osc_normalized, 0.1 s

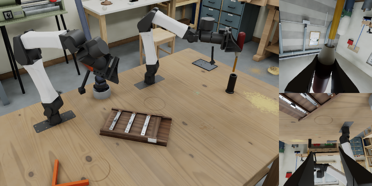R 253 -60 245, -5 75 -66, -98 -17 -12, 58. L 433 577 276, 82 57 -1, -57 82 0, 35. Camera 1027 -464 782, -67 47 -58, 59 81 -2

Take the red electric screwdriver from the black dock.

[-0.008, 0.022, 0.010, 0.009, 0.002, 0.000, -0.54, 0.027, -0.135, 0.012, 0.006, 0.010, -0.110, 0.20]
